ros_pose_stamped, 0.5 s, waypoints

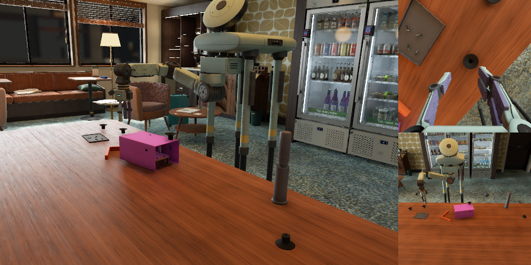R 595 -273 93, 0 0 -100, -83 -56 0, 58. Base. Camera 1307 1246 419, -61 -76 -24, -78 62 2
pose: {position: {x: 0.5950, y: -0.2732, z: 0.0930}, orientation: {x: -0.882, y: 0.472, z: 0.000, w: 0.002}}
gripper: {position: 0.0578}
base: {forward: 0.0000, left: 0.0000, turn_left: 0.000}

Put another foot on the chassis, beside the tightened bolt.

pose: {position: {x: 0.5914, y: -0.2974, z: 0.0735}, orientation: {x: -0.867, y: 0.499, z: -0.002, w: -0.002}}
base: {forward: 0.0000, left: 0.0001, turn_left: 0.000}
